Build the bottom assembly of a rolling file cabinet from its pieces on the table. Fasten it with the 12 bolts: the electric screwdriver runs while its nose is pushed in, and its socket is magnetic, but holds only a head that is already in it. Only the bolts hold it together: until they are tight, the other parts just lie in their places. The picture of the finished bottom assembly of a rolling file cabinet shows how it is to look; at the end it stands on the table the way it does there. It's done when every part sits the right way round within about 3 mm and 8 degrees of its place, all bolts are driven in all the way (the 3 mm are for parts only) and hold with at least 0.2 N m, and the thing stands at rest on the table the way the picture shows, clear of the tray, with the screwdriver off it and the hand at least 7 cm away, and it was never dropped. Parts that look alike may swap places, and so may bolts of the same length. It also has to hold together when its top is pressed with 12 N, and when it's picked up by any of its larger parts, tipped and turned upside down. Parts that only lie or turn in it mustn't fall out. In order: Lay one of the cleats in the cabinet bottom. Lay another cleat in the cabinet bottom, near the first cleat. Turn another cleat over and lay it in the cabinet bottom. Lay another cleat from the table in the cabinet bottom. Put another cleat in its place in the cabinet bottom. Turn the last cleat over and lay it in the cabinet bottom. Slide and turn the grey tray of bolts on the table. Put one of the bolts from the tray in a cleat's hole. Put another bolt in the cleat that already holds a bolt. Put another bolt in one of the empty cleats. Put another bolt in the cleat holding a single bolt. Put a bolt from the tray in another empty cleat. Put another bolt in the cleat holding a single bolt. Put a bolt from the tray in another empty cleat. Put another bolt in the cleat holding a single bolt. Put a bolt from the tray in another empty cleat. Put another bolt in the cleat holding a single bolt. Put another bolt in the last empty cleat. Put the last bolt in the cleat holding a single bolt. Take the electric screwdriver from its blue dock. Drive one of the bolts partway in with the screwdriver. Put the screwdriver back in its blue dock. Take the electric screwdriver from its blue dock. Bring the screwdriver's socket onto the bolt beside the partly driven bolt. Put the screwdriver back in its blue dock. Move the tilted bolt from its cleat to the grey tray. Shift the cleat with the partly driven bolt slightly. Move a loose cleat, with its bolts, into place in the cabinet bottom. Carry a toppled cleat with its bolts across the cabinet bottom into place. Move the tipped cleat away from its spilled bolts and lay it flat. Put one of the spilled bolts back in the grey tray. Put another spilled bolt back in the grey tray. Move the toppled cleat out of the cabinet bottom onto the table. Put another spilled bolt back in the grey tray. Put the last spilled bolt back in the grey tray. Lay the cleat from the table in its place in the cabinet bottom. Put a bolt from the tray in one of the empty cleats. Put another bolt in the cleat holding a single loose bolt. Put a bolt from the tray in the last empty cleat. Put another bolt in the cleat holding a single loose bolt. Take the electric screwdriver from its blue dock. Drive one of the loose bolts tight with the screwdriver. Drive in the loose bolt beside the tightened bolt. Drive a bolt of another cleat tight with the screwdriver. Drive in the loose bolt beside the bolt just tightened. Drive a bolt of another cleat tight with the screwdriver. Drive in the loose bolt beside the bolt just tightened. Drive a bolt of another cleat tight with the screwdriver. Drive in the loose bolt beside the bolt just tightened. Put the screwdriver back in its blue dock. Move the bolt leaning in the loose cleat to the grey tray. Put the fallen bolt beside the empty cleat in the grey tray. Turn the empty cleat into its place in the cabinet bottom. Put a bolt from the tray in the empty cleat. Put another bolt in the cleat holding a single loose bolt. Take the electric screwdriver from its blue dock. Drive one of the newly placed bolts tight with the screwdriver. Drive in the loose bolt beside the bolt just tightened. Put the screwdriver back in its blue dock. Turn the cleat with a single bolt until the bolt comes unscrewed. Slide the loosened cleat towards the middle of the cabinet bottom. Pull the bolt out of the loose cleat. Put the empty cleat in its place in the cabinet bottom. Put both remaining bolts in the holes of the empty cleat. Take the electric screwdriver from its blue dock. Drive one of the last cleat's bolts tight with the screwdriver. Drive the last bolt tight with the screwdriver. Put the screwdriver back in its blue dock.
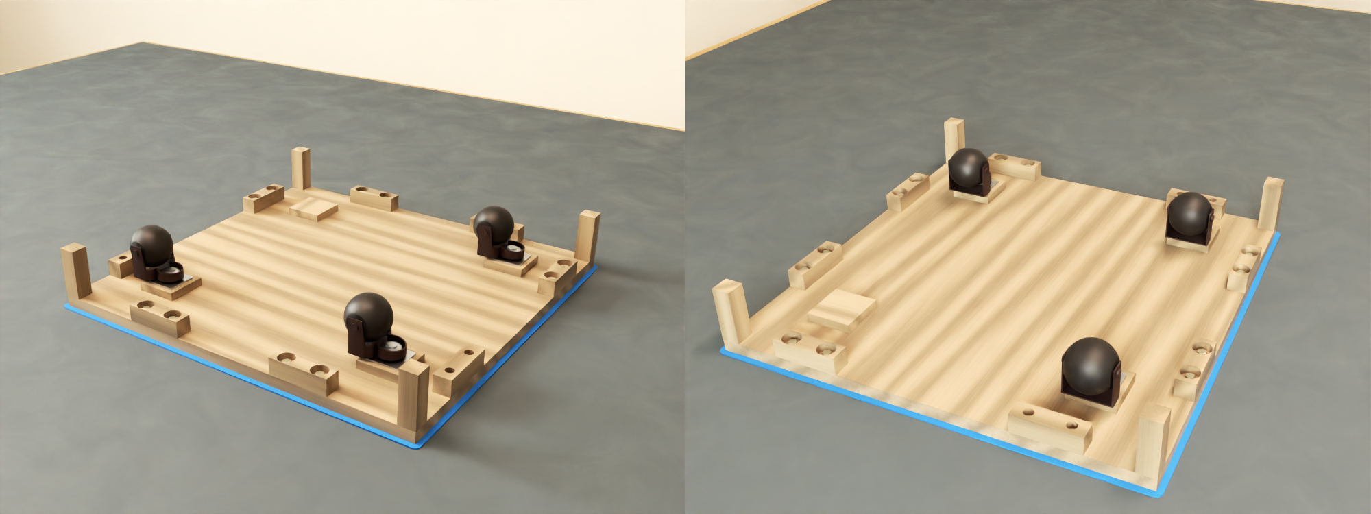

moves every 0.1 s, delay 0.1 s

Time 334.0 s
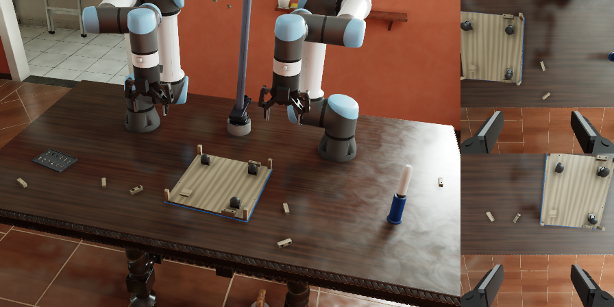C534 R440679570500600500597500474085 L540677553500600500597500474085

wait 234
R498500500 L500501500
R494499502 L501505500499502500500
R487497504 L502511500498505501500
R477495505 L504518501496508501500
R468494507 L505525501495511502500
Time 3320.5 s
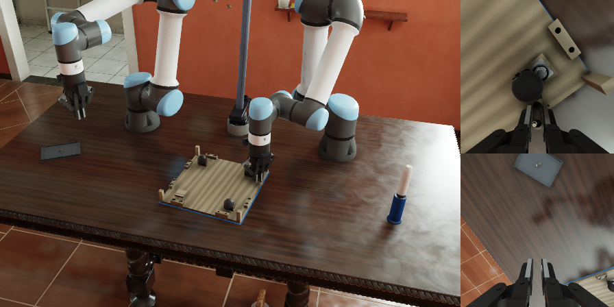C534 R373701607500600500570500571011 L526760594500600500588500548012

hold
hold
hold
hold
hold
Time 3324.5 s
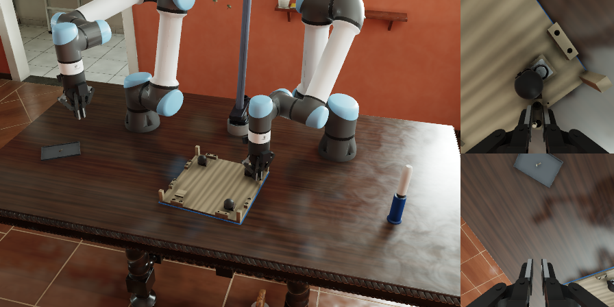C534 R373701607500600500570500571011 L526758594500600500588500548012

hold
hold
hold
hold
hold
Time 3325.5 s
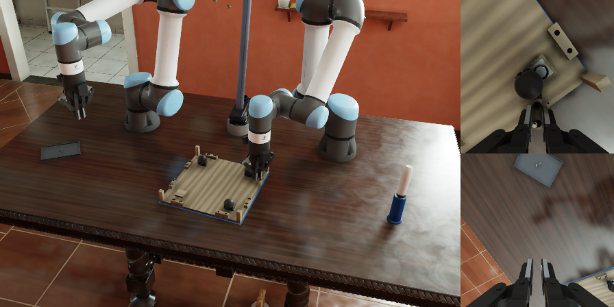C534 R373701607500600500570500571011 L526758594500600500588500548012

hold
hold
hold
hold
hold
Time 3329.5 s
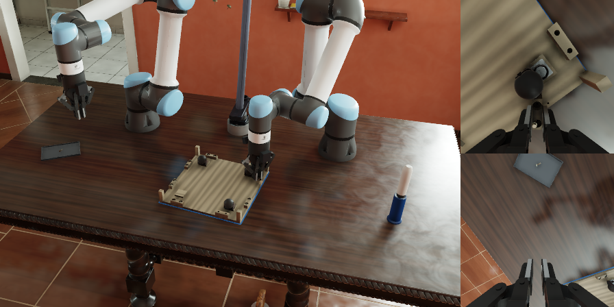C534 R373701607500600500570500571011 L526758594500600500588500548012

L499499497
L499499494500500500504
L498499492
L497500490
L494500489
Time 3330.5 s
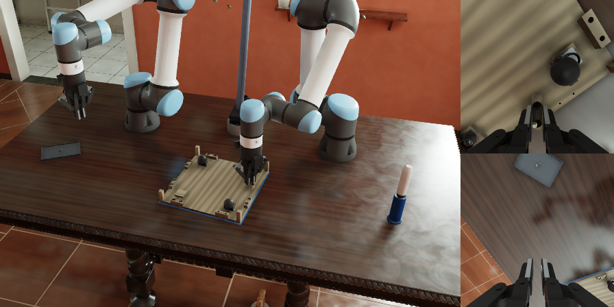C534 R373701607500600500570500571011 L517757585501600500588499548012

L476501497
L476501500
L477502504
L481503505
L484504503
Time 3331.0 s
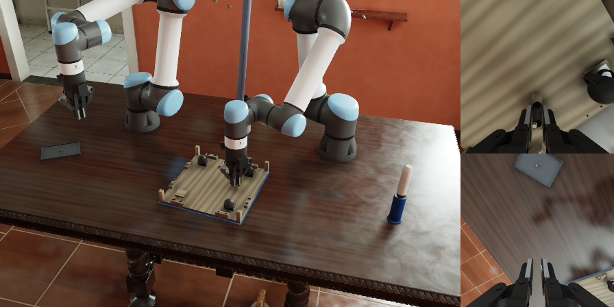C534 R373701607500600500570500571011 L504758586501600500588499548012

L490504502
L495503501
hold
hold
hold
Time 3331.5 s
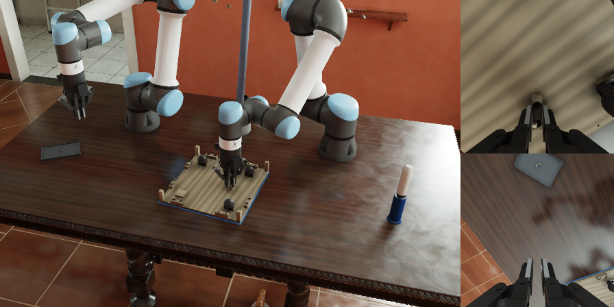C534 R373701607500600500570500571011 L502759586500600500588500548012

hold
hold
hold
hold
hold
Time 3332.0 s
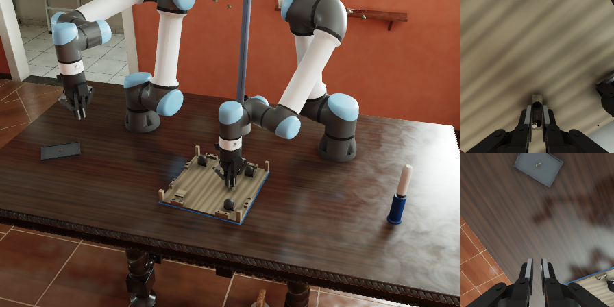C534 R373701607500600500570500571011 L502759586500600500588500548012

hold
hold
hold
hold
hold
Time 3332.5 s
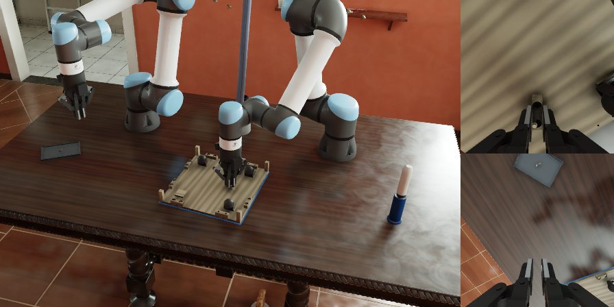C534 R373701607500600500570500571011 L502759586500600500588500548012

hold
hold
hold
hold
hold
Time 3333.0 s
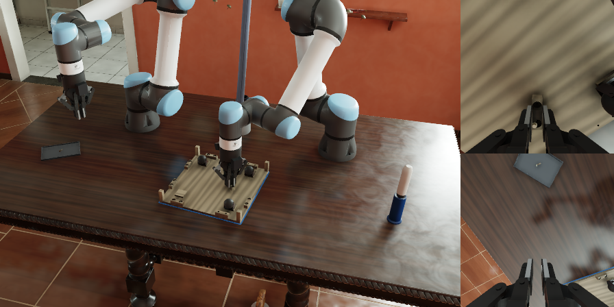C534 R373701607500600500570500571011 L502759586500600500588500548012

hold
hold
hold
hold
hold
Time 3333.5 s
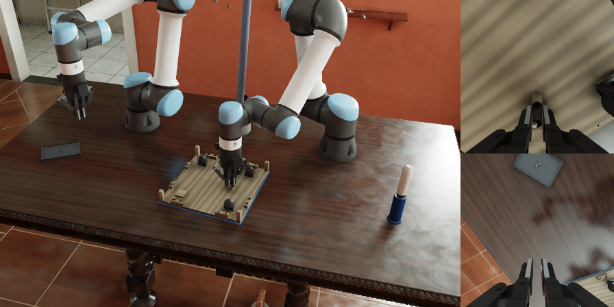C534 R373701607500600500570500571011 L502759586500600500588500548012

hold
hold
hold
hold
hold
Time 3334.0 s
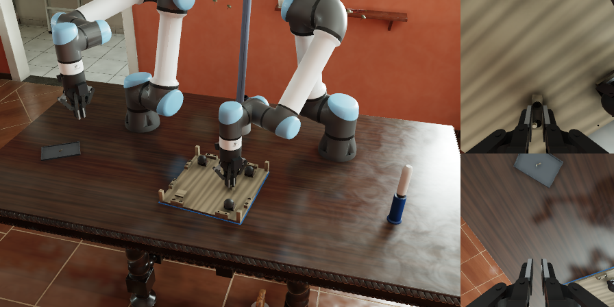C534 R373701607500600500570500571011 L502759586500600500588500548012

hold
hold
hold
hold
hold
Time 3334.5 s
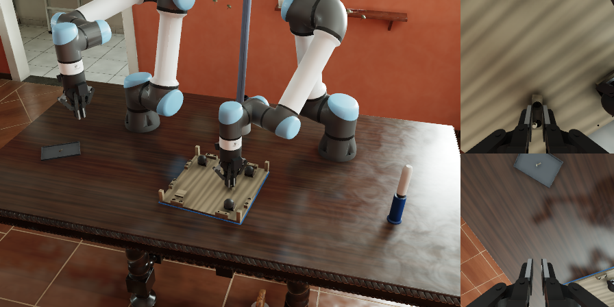C534 R373701607500600500570500571011 L502759586500600500588500548012

hold
hold
L500501500
hold
L500502500
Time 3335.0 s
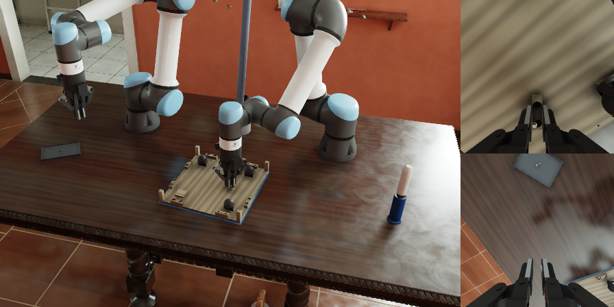C534 R373701607500600500570500571011 L502759586500600500588500548012

hold
L500502501
hold
L500501500
L500501500
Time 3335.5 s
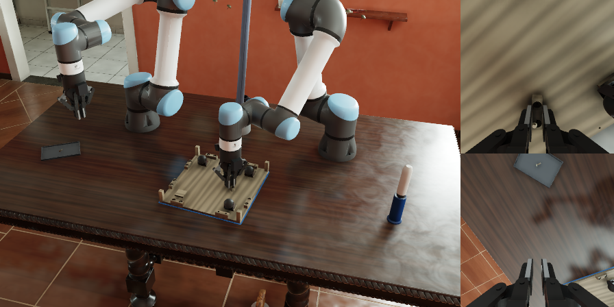C534 R373701607500600500570500571011 L502760586500600500588500548012

hold
L501501500
L501501500
L500500500
hold
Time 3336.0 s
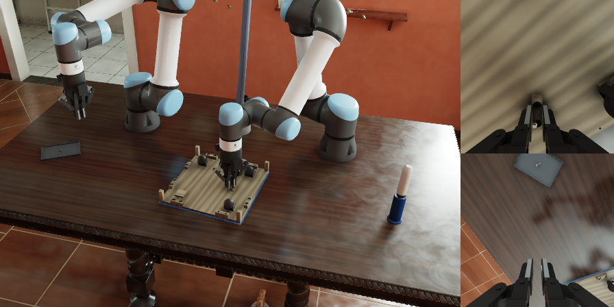C534 R373701607500600500570500571011 L502760587500600500588500548012

hold
hold
hold
hold
hold
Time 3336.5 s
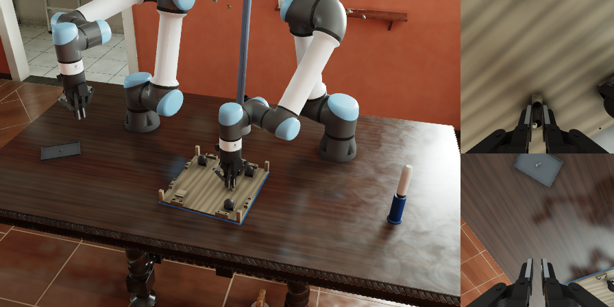C534 R373701607500600500570500571011 L502760587500600500588500548012

hold
hold
hold
hold
hold
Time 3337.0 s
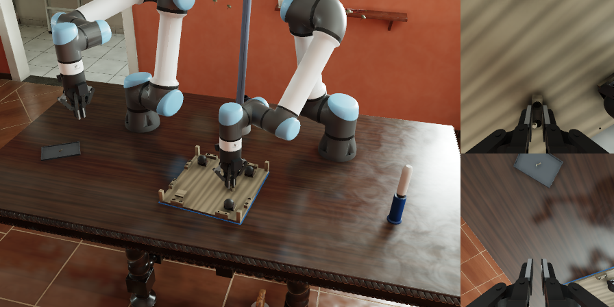C534 R373701607500600500570500571011 L502760587500600500588500548012

hold
hold
hold
hold
hold
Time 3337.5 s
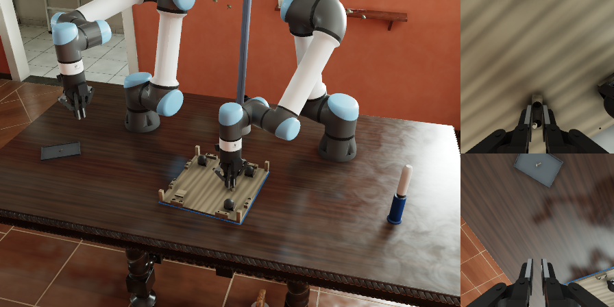C534 R373701607500600500570500571011 L502760587500600500588500548012

hold
hold
hold
hold
hold
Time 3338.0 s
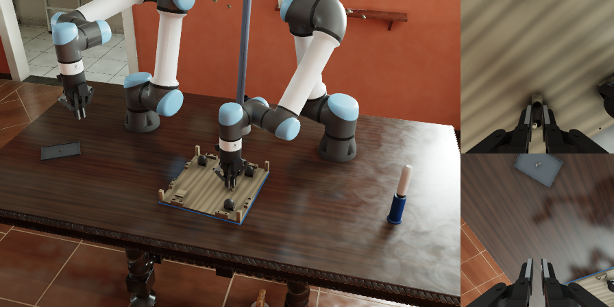C534 R373701607500600500570500571011 L502760587500600500588500548012

hold
hold
hold
hold
hold
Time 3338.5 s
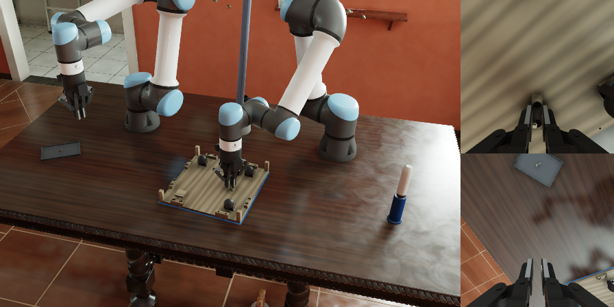C534 R373701607500600500570500571011 L502760587500600500588500548012

hold
hold
hold
hold
hold
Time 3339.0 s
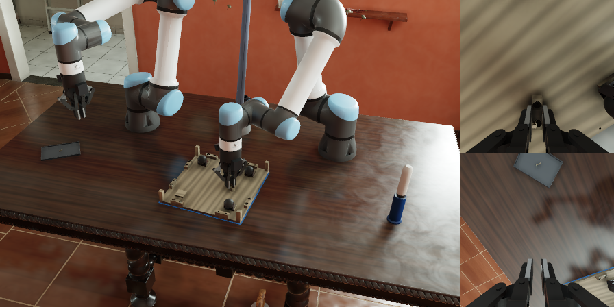C534 R373701607500600500570500571011 L502760587500600500588500548012

hold
hold
hold
hold
hold
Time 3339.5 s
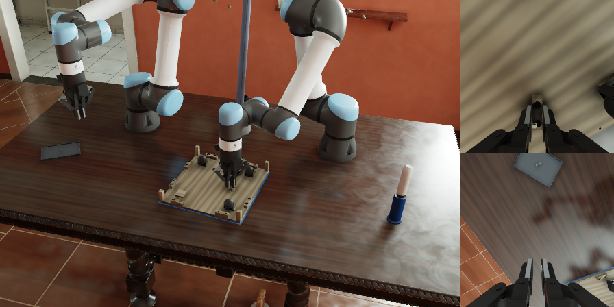C534 R373701607500600500570500571011 L502760587500600500588500548012

hold
hold
hold
hold
hold
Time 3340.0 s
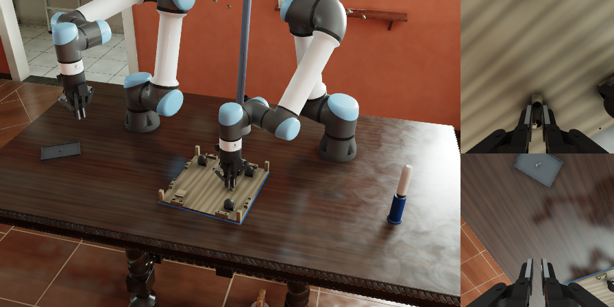C534 R373701607500600500570500571011 L502760587500600500588500548012

hold
hold
hold
hold
hold
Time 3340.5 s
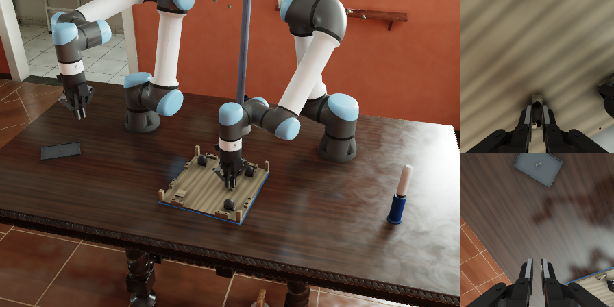C534 R373701607500600500570500571011 L502760587500600500588500548012

hold
hold
hold
hold
hold
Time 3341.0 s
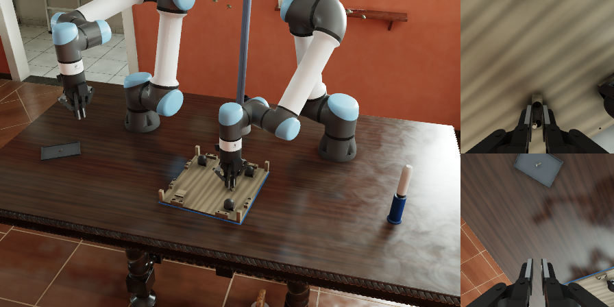C534 R373701607500600500570500571011 L502760587500600500588500548012

hold
hold
hold
hold
hold
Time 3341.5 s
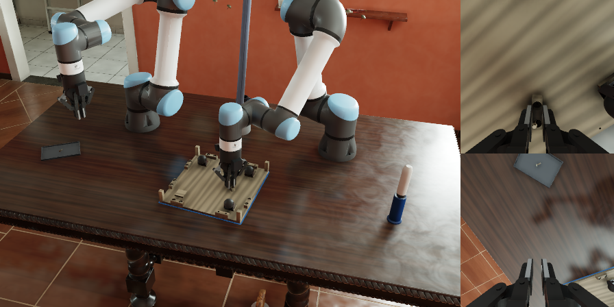C534 R373701607500600500570500571011 L502760587500600500588500548012

hold
hold
hold
hold
hold
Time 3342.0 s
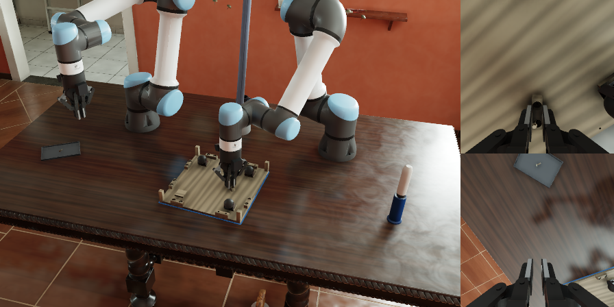C534 R373701607500600500570500571011 L502760587500600500588500548012

hold
hold
hold
hold
hold
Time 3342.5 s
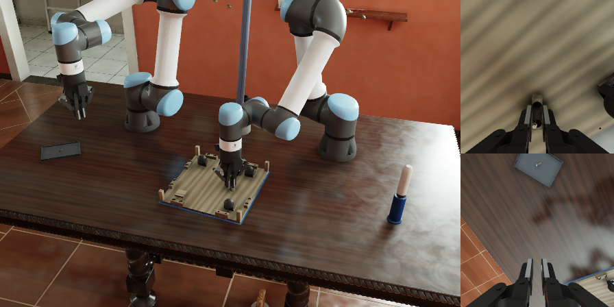C534 R373701607500600500570500571011 L502760587500600500588500548012

hold
hold
hold
hold
hold
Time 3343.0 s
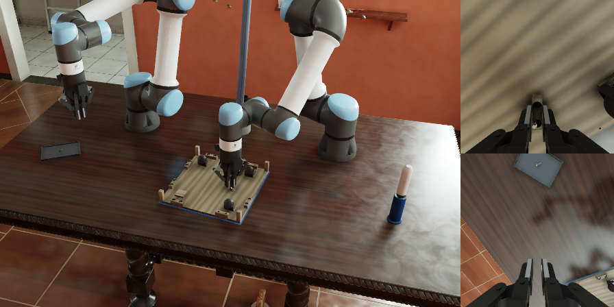C534 R373701607500600500570500571011 L502760587500600500588500548012

hold
hold
hold
hold
hold
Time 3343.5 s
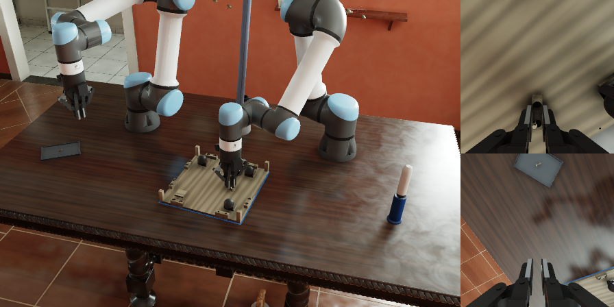C534 R373701607500600500570500571011 L502760587500600500588500548012

hold
hold
hold
hold
hold
